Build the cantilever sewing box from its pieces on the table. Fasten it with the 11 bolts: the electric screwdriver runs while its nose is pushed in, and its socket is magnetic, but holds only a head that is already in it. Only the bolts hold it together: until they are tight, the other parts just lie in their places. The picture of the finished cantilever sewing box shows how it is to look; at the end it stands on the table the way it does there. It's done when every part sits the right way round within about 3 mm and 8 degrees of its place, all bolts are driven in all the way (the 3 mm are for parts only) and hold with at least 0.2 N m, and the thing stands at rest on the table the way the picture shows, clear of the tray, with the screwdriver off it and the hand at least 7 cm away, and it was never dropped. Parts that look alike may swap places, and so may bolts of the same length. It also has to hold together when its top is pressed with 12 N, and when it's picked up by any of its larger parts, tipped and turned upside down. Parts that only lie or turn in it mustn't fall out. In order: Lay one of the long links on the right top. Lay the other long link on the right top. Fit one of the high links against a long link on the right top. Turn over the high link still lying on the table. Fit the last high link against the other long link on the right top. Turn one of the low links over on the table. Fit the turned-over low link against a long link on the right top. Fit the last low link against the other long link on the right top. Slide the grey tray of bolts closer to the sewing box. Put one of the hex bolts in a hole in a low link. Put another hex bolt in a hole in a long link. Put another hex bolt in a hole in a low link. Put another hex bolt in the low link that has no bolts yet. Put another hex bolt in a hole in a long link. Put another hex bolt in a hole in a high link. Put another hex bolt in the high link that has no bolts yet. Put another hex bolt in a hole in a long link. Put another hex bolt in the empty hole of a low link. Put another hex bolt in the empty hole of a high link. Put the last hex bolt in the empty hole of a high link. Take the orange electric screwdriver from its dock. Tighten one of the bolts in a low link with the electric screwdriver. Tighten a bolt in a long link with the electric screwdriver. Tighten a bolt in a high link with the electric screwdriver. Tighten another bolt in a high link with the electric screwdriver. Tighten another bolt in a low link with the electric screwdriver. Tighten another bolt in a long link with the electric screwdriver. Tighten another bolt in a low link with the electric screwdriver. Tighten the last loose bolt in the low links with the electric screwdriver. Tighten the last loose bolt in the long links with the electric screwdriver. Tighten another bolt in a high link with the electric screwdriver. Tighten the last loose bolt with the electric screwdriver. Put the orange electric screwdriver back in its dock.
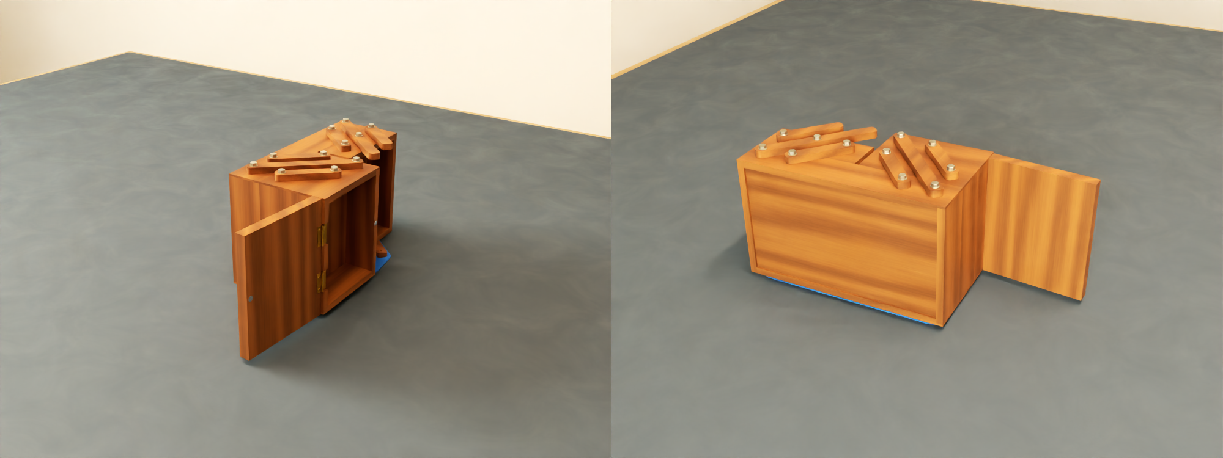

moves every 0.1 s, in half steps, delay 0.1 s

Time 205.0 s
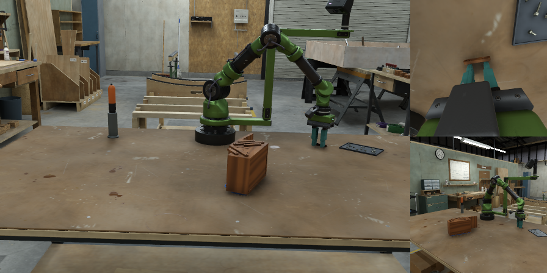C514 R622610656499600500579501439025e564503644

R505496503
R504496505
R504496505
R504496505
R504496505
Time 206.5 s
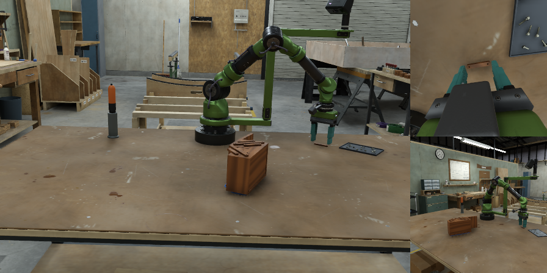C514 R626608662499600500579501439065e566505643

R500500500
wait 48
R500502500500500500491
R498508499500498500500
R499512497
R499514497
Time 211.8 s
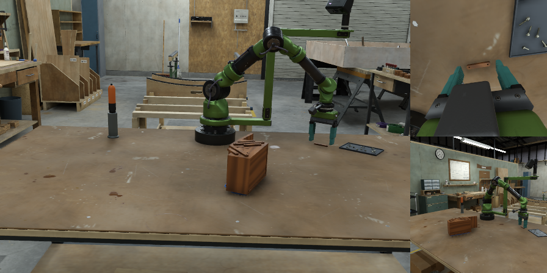C514 R626608662499600500580501440074e567506643

R498512499
R498512499
R500510500
hold
hold
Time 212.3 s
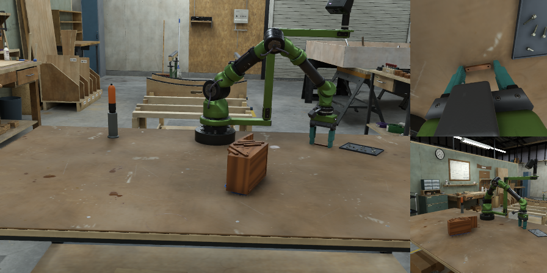C514 R626611661499600500580501440067e568507642

R500504500500498500500
R500504500500498500460
R500504500500500500460
R499504502500500500460
hold
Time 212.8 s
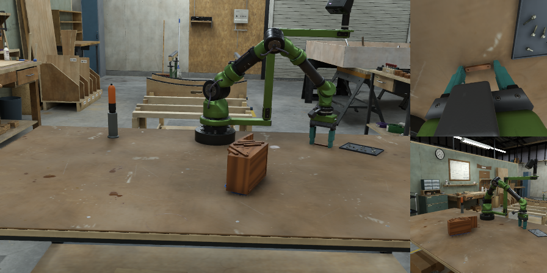C514 R626611662500600500580500440063e568507642

R500504500500500500460
R501504498499500502490
R501504498500500500490
R501504498500500500490
hold
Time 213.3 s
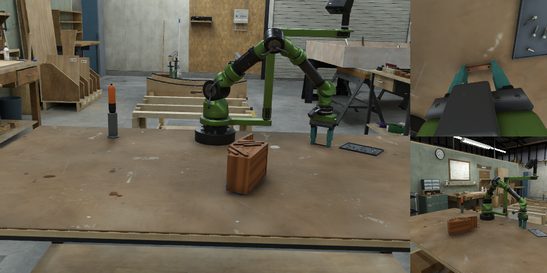C514 R626611662500600500580500440057e568507642

hold
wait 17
R499500497
R498494499
R499480497500502500500
R499462494500504500500
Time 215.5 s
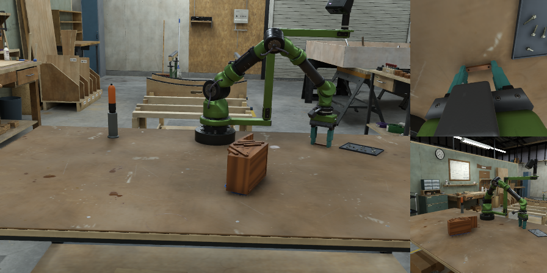C514 R625610662499600500580500440057e567506642

R493448481500514500500
R489440466500526500500
R482432452502538501500
R480426441502546501500
R475426433500552500500
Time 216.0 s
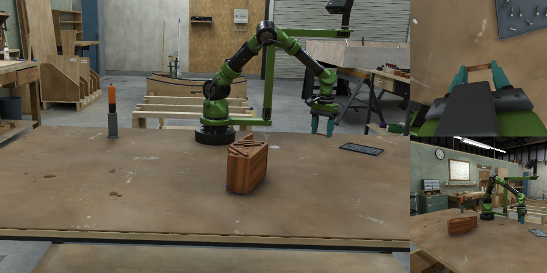C514 R623597655500600500568500426057e559499643

R470428429499556502500
R466434426499562502500
R461442423500566500500
R453456420500570500500
R444470419499574502500
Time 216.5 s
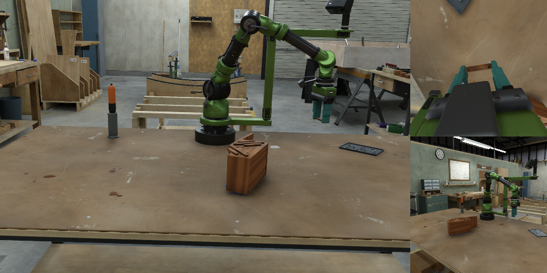C514 R615579636500600500520500402057e545490645

R438480420499576502500
R434486422500576500500
R433492424500576500500
R432498425500576500500
R435500425500578500500
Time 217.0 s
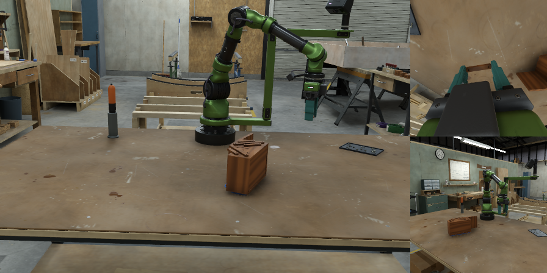C514 R597573613500600500445500416057e534486648

R436500423500578500500
R438500420499576502500
R441500416499576502500
R440500414500574500500
R443502413500572500500
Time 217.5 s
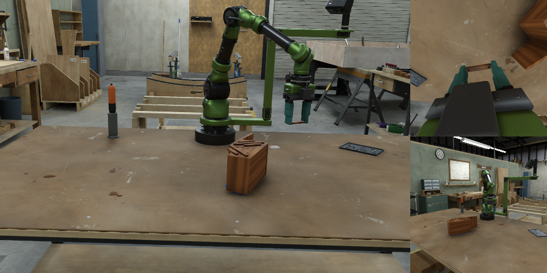C514 R583573594500600500406500467057e532487645

R444504411500570500500
R445506410500566500500
R445506410500564500500
R440506414499564502500
R432506418499562502500
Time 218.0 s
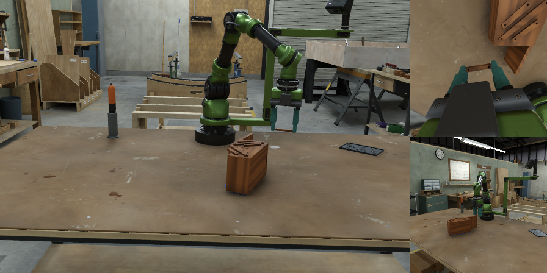C514 R566574567500600501407500536057e532494631

R427504422498562499500
R423504429498562499500
R420506436499560502500
R425506447499554502500
R434506455500546500500
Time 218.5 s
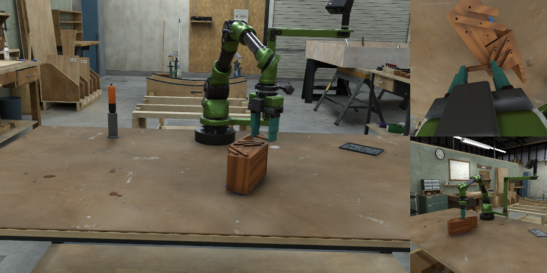C514 R546576548500600501441499581057e529501621

R452512468500534500500
R470520480500522500500
R487518491497510501500
hold
R498502499500500500500
